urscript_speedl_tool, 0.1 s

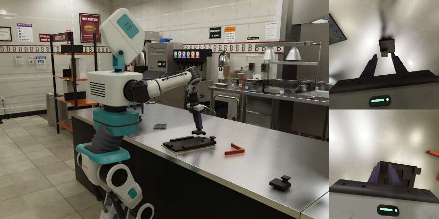R 237 500 1839, 23 97 13, 50 0 -87, 28. L -218 502 2327, 5 97 25, -98 0 18, 52. Base. Camera 588, 0 20 98, 100 0 0

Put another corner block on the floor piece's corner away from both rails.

speedl(in_tool([-0.006, -0.005, 0.025, 0.00, 0.00, 0.00]), a=5) # right
rq_move(220) # right
speedl(in_tool([-0.004, 0.002, 0.027, 0.00, 0.00, 0.00]), a=5) # left
rq_move(152) # left
set_base([0.000, 0.000, 0.00])
